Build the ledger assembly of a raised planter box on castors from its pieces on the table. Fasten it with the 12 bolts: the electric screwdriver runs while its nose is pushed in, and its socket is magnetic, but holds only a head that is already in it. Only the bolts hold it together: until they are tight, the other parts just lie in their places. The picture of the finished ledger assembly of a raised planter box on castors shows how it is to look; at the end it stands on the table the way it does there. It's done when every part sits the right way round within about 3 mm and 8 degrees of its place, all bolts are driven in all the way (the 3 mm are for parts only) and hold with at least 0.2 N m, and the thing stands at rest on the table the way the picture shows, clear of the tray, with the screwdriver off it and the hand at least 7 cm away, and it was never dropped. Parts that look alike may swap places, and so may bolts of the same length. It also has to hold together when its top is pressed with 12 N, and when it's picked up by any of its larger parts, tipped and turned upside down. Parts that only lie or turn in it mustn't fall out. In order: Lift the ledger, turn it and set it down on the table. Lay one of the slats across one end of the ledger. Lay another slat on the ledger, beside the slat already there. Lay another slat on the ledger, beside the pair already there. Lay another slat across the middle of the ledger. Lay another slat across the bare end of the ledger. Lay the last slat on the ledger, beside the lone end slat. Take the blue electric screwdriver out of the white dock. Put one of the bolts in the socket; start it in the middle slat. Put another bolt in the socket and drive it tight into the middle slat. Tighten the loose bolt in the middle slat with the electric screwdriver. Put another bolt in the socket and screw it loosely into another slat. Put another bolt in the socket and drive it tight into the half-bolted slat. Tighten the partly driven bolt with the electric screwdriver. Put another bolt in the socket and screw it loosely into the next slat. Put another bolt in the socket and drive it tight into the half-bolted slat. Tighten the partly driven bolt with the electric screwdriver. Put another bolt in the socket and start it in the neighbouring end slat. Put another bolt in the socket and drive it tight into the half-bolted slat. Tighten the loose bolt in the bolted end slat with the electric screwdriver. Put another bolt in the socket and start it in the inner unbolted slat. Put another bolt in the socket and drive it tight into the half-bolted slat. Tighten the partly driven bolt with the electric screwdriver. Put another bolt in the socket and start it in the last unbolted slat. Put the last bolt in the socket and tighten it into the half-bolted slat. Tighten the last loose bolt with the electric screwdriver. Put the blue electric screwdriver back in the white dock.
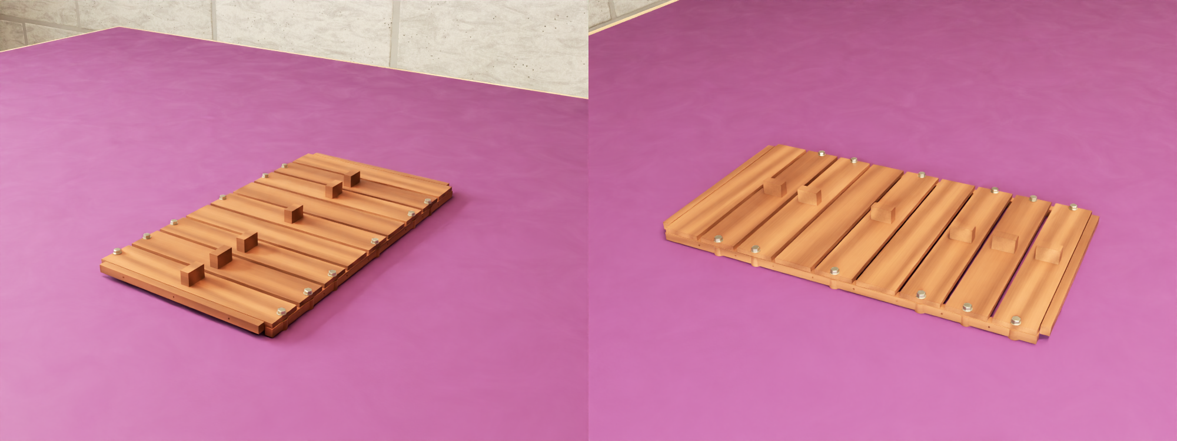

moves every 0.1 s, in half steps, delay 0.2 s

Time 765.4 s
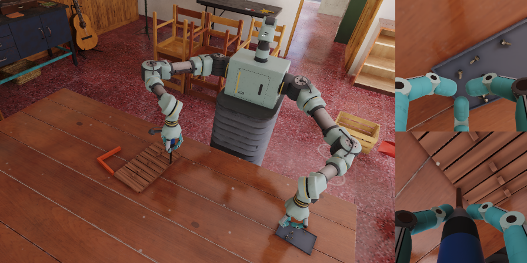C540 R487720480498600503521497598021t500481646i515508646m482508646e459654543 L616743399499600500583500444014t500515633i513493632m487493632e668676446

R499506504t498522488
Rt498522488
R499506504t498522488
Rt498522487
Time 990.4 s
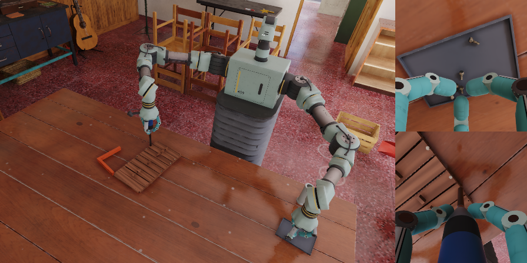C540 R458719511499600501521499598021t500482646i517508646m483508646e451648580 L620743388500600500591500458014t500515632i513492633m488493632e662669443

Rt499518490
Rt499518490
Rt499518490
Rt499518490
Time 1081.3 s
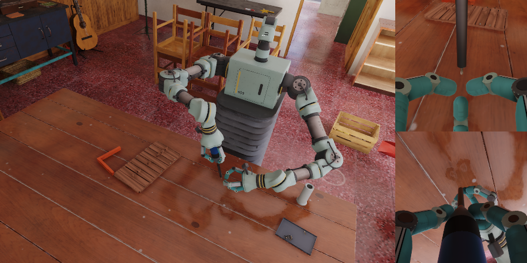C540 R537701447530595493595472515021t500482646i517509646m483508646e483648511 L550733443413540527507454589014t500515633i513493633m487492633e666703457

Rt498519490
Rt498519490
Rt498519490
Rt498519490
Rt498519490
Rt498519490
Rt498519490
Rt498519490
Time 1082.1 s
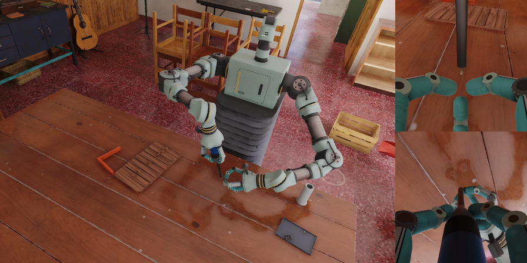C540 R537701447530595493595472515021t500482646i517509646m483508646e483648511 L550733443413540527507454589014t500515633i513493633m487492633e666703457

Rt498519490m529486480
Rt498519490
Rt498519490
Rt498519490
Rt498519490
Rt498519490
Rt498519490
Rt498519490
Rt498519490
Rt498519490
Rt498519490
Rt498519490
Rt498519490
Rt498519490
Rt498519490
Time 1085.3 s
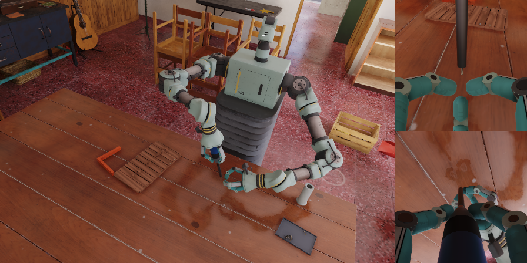C540 R537701447530595493595472515021t500482646i517509646m483508646e483648511 L550733443413540527507454589014t500515633i513493633m487492633e666703457

Rt498519490
Rt498519490
Rt498519490
Rt498519490
Rt498519490
Rt498519490
Rt498519490
Rt498519490 L500496502500500498500
R495496509498496500500t498519490 L506498499507496495500
R488498516496492503500t498519490 L512498496516490489500e504482489
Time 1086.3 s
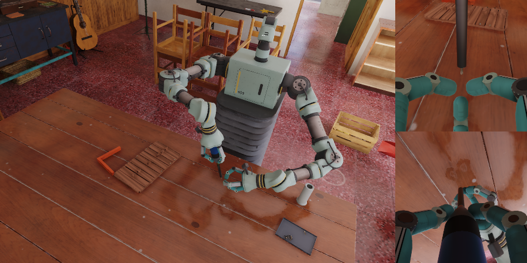C540 R537701447530595493595472515021t500482646i517509646m483508646e483648511 L550733443413540527507454589014t500515633i513493633m487492633e666703457

R476500528495482507500t498519490 L524498488537480478500
R468502542493472509500t498519490 L535498480553470467500
R458504554494462513500t498519490 L550498472570458456500
R452508563492456515500t498519490m529486480 L557500466581446448500
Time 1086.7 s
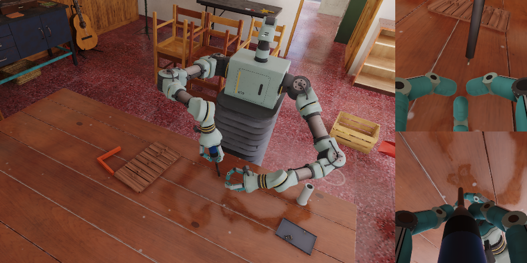C540 R535701449528596493594474522021t500482646i517509646m483508646e481648513 L553733441414544527496443582014t500515633i513493633m487492633e667700455

R444510568492452515500t498519490 L563500463586438445500
R443508570492452515500t498519490 L565500461588432445500
R443508570494450515500t498519490 L564500459586428445500
R443508570496450515500t498519490 L562498459584424446500
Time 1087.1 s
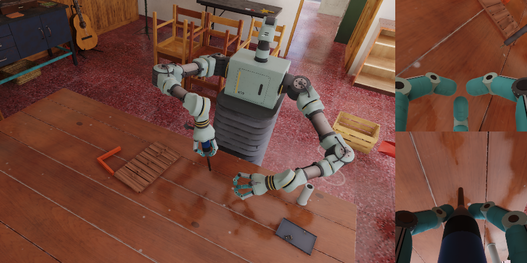C540 R526703459522597495587483546021t500482646i517509646m483508646e475646520 L563734435421556525456420540014t500515633i513493633m487492633e671692453

R443508570496450515500t498519490 L563498461581420448500
R443508570498450514500t498519490 L563500463577418449500
R445508572498450514500t498519490 L565500463573414450500
R445506572499450516500t498519490 L565498463571412450500
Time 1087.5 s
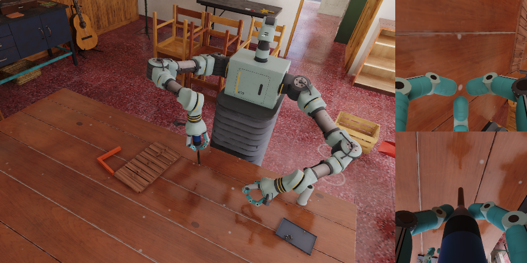C540 R516706471514599497571492570021t500482646i517509646m483508646e468643529 L574735428430568522429435474014t500515633i513493633m487492633e675684451

R445508570500450514500t498519490 L565500461567408450500
R444508568500450514500t498519490 L565500461563404451500
R448510563502454512500t498519490 L563502463559400454500
R453512558502460512500t498519490 L565502463555398454500
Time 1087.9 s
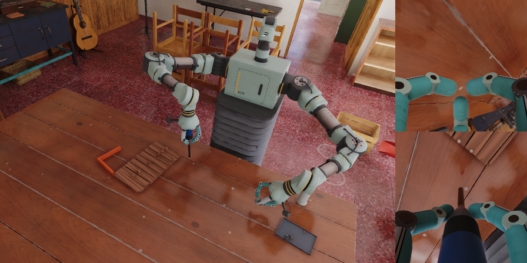C540 R506707483506600499547498588021t500482646i517509646m483508646e462641539 L586735421441579519445478420014t500515633i513493633m487492633e677677450

R465514544504468510500t498519490 L565502463552396457500
R475520532503476508500t498519490 L563500461548394458500
R487520518t498519490e497504507 L563500461544392458500
R493520509t498519490 L563500461540390459500
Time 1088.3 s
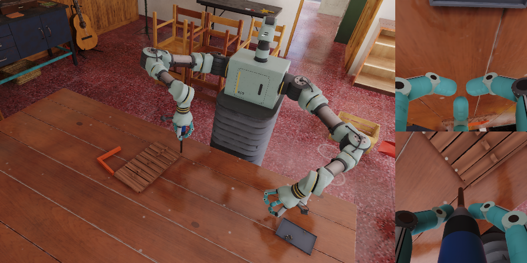C540 R499710492500600501525499597021t500482646i517509646m483508646e459639548 L597737414454587514501517401014t500515633i513493633m487492633e679673450

R499516504t498519490 L565500461536388462500
R500510502t498519490m528486480 L565500461532386462500
Rt498519490 L565500461527384465500
Rt498519490 L563502461522382464500
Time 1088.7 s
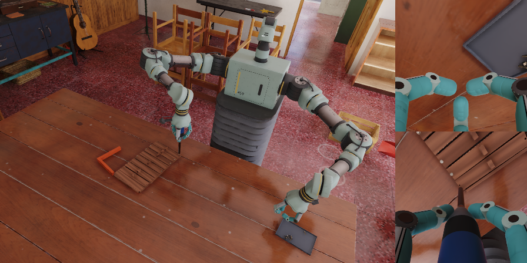C540 R497714493499600502521499598021t500482646i517509646m483508646e458641549 L609737406467594510565530430014t500515633i513493633m487492633e678670449

Rt498519490 L563502461517382467500e484486490
Rt498519490 L561502462513382467500
Rt498519490 L561502462507382470500
Rt498519490 L559506466504386473500
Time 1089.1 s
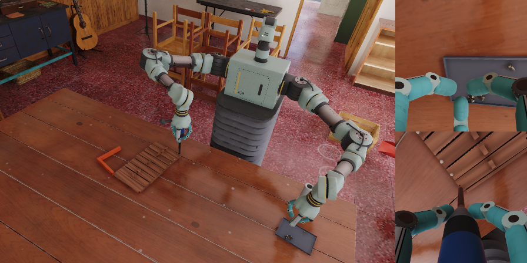C540 R497715493499600502521499598021t500482646i517509646m483508646e458641549 L620738399482598505598518493014t500515633i513493633m487492633e677668448

Rt498519490 L552510471500402478500
Rt498519490 L541514477499422482500
Rt498519490 L526514486498448488500
Rt498519490 L515514493499470492500
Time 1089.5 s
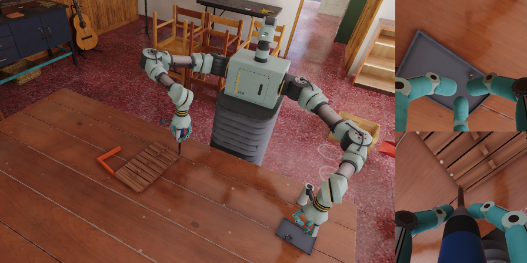C540 R497715493499600501521499598021t500482646i517509646m483508646e458641549 L630740392496600501584503555014t500515633i513493633m487492633e676667447

Rt498519490 L506508499
Rt498519490
Rt498519490
Rt498519490
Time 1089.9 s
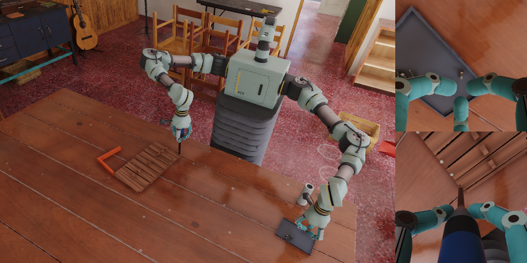C540 R497715493499600502521499598021t500482646i517509646m483508646e458641549 L633743391500600500572500569014t500515633i513493633m487492633e674668447

Rt498519490
Rt498519490
Rt498519490
Rt498519490
Rt498519490
Rt498519490
Rt498519490
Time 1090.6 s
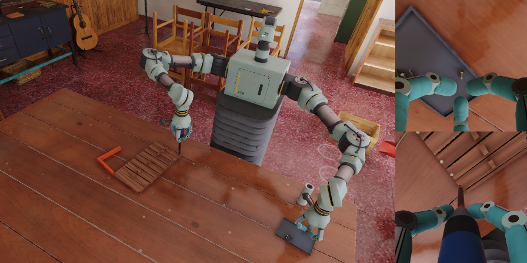C540 R497715493499600501521499598021t500482646i517509646m483508646e458641549 L633743391500600500573500569014t500515633i513493633m487492633e674668447

Rt498519490
Rt498519490
Rt498519490
Rt498519490
Rt498519490
Rt498519490
Rt498519490
Rt498519490
Rt498519490
Rt498519490
Rt498519490
Rt498519490
Rt498519490
Rt498519490
Rt498519490
Rt498519490
Rt498519490
Rt498519490
Rt498519490
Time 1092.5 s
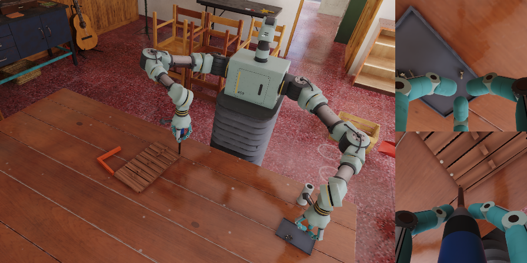C540 R497715493499600501521499598021t500482646i517509646m483508646e458641549 L633743391500600500573500569014t500515633i513493633m487492633e674668447

Rt498519490
Rt498519490
Rt498519490
Rt498519490
Rt498519490
Rt498519490
Rt498519490
Rt498519490
Rt498519490
Rt498519490
Rt498519490
Rt498519490
Rt498519490
Rt498519490
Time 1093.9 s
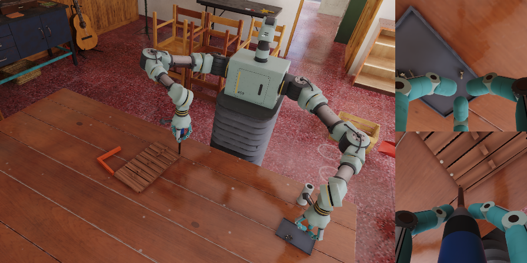C540 R497715493499600501521499598021t500482646i517509646m483508646e458641549 L633743391500600500573500569014t500515633i513493633m487492633e674668447

Rt498519490
Rt498519490
Rt498519490
Rt498519490
Rt498519490
Rt498519490
Rt498519490i472486481
Rt498519490
Rt498519490
Rt498519490m529485480
Rt498519490
Rt498519490
Rt498519490m528486480
Rt498519490
Rt498519490
Rt498519490m529485480
Rt498519490
Rt498519490
Rt498519490m528486480
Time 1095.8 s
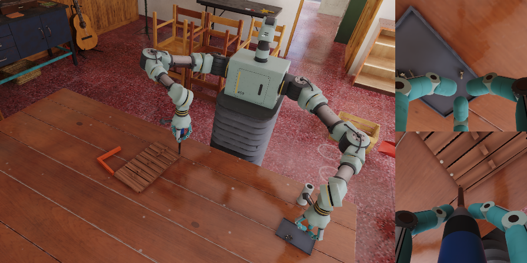C540 R497715493499600501521499598021t500482646i517509646m483508646e458641549 L633743391500600500573500569014t500515633i513493633m487492633e674668447

Rt498519490
Rt498519490
Rt498519490
Rt498519490m529485480
Rt498519490
Rt498519490
Rt498519490
Rt498519490
